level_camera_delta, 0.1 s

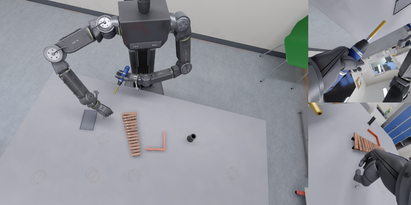R -272 1091 390, 1 100 1, 92 0 -40, 3, tips 15 28 90, 15 51 92, 6 36 62, -8 33 55, -18 33 50. L -206 946 612, -85 -53 4, 49 -81 -33, 0, tips 20 -49 101, 18 -58 103, 3 -38 106, -10 -42 100, -24 -44 90. Base. Camera 1137, 5 92 40, 100 -5 0

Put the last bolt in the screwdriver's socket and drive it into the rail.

R500500500500500500501t500500500i500500499m500500500r500500500l500500500 L500499500500500500500t500484491i500508498m501505497r500501500l500501500 B487450546
